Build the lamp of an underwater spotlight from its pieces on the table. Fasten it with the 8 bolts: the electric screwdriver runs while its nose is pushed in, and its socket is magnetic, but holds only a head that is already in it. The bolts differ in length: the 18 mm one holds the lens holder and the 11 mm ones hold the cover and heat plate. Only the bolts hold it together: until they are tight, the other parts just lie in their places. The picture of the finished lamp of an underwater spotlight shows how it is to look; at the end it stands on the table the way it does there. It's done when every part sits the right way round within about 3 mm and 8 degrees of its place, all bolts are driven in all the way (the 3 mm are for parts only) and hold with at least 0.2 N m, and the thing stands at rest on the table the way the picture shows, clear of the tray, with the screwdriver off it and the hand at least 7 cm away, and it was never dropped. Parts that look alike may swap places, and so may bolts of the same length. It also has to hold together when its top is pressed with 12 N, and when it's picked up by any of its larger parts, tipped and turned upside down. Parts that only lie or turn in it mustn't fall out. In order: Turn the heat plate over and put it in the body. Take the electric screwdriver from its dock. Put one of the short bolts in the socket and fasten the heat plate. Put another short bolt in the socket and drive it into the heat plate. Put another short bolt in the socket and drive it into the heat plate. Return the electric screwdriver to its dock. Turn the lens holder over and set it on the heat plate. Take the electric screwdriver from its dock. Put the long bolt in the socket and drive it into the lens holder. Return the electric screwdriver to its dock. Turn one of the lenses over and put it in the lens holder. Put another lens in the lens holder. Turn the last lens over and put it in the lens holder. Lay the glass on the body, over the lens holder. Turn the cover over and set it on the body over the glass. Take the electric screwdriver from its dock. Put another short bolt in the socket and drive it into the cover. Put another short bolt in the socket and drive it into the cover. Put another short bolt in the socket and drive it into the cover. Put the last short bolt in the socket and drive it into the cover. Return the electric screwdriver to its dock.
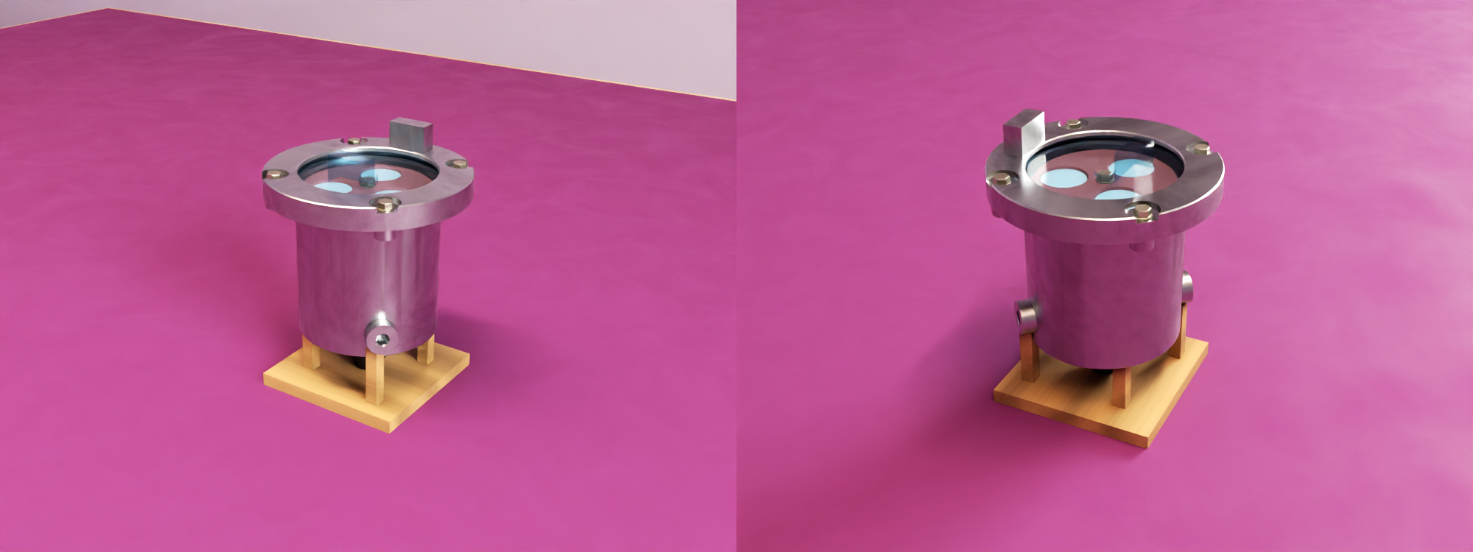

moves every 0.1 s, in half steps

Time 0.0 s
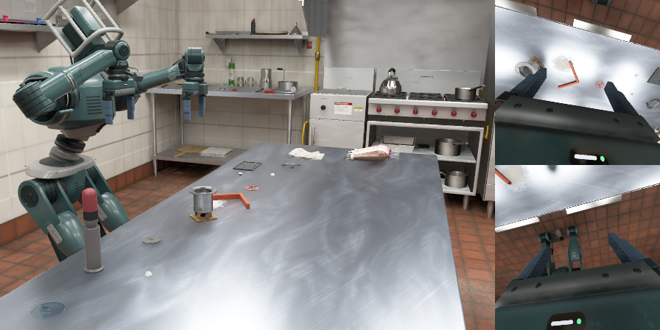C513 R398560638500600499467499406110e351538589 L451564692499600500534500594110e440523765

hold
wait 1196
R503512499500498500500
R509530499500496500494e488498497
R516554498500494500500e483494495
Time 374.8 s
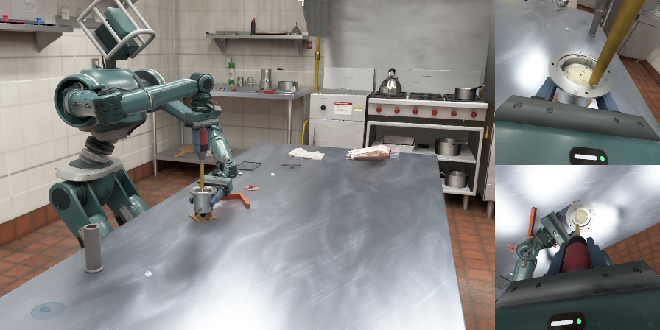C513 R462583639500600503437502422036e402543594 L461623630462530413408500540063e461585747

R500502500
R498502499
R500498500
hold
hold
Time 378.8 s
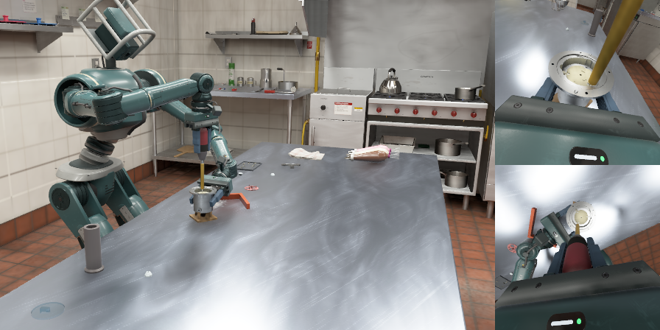C513 R462583639500600503437502422036e402543594 L461623630462530413408500540063e461585747

hold
R499500497
R501498498
R499498502
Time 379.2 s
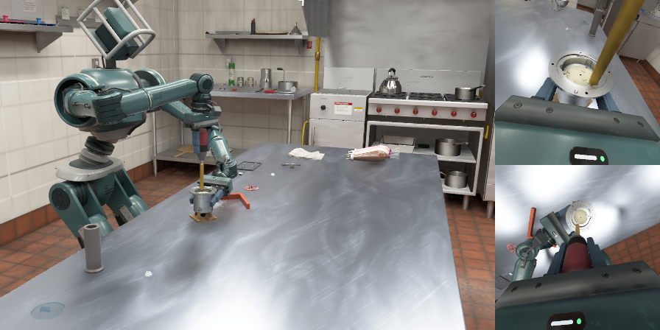C513 R462583639500600503437502422036e402543594 L461623630462530413408500540063e461585747

hold
R498498499
hold
R502498501
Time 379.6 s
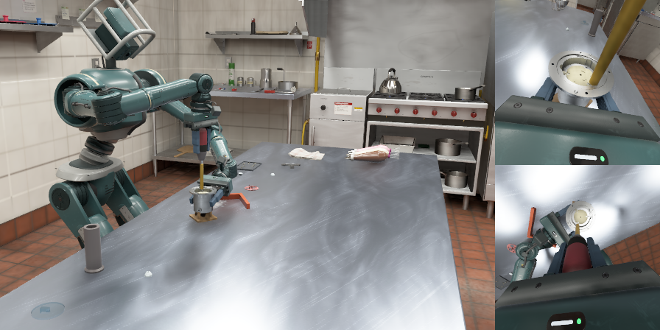C513 R462583639500600503437502422036e401543594 L461623630462530413408500540063e461585747

R504500501499500502500
R500500500
hold
hold
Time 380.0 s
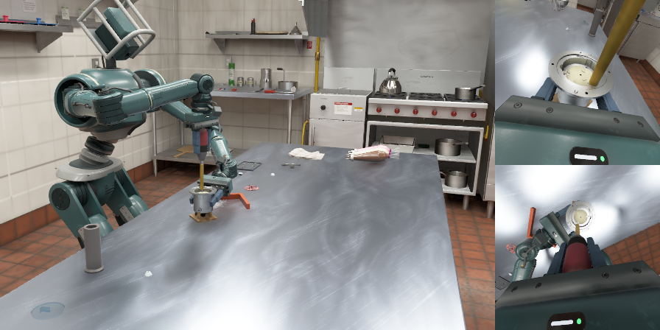C513 R462584639499600503437502422036e402543594 L461623630462530413408500540063e461585747

R500502500
hold
R499504502
R499504502
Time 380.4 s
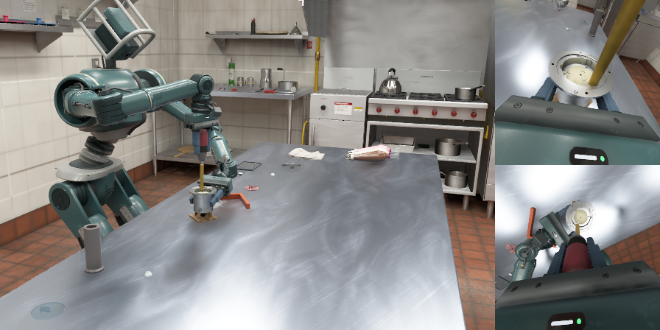C513 R462584639499600503437502422036e402544594 L461623630462530413408500540063e461585747

R500498500
R500498500
hold
hold
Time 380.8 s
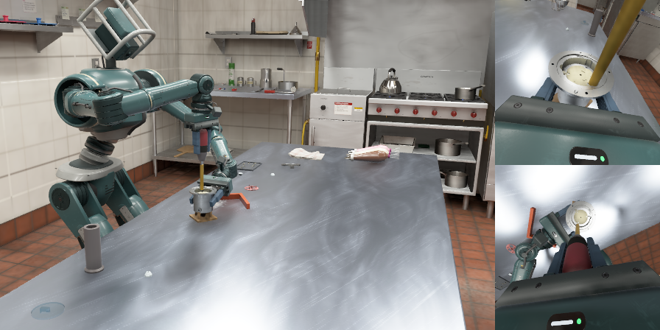C513 R462584639499600503437502422036e402544594 L461623630462530413408500540063e461585747

hold
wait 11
R499500502
R498500499
R501500498
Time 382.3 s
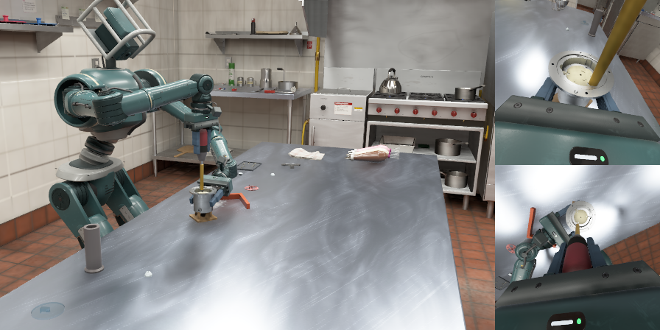C513 R462584639500600502437502422036e402544594 L461623630462530413408500540063e461585747

R500500500
hold
R498500499
hold
